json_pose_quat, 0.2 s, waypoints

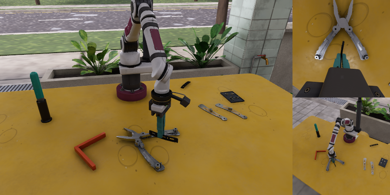R 458 59 69, -1 2 -100, -79 61 1, 5. Camera 1041 -95 548, -87 15 -48, 17 99 0
{"arm": {"position": [0.458, 0.059, 0.069], "rotation": [0.001, -0.443, 0.897, 0.009], "gripper": 0.005}}

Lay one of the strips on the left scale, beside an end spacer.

{"arm": {"position": [0.489, 0.030, 0.060], "rotation": [0.005, -0.309, 0.951, 0.003], "gripper": 0.000}}
